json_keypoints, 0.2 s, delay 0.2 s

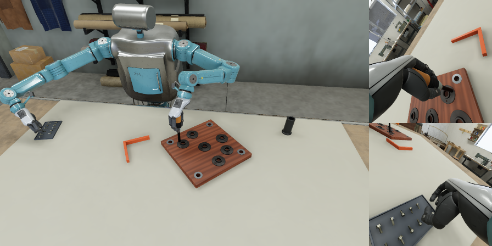R 605 -436 799, -17 26 -95, 74 67 5, 8, tips 18 31 107, 18 64 108, 7 44 74. L 581 290 887, 3 8 -100, -94 35 0, 20, tips 15 -23 124, 24 -59 126, 7 -57 126. Base. Camera 1351 481 1550, -76 -16 -63, -18 98 -3
{"right": {"points": [624.7, -467.3, 913.3, 594.3, -445.6, 798.4, 615.0, -427.0, 799.8], "thumb": [17.9, 30.9, 106.7], "index": [18.1, 63.7, 108.0], "middle": [6.6, 43.8, 74.3]}, "left": {"points": [577.6, 281.1, 1006.3, 562.7, 297.1, 886.6, 600.1, 283.2, 886.7], "thumb": [14.8, -22.7, 124.3], "index": [24.4, -58.6, 125.7], "middle": [6.7, -56.8, 125.6]}, "base": [0.0, 0.0, 0.000]}

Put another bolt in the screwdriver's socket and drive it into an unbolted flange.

{"right": {"points": [625.3, -466.9, 913.1, 594.9, -445.3, 798.2, 615.5, -426.8, 799.6], "thumb": [17.9, 30.7, 107.0], "middle": [6.6, 43.8, 74.4]}, "left": {"points": [577.8, 281.7, 1000.6, 569.0, 295.6, 881.1, 592.1, 287.0, 880.9], "thumb": [19.0, -51.9, 115.3], "index": [20.6, -42.1, 118.8], "middle": [5.2, -46.5, 120.5]}}
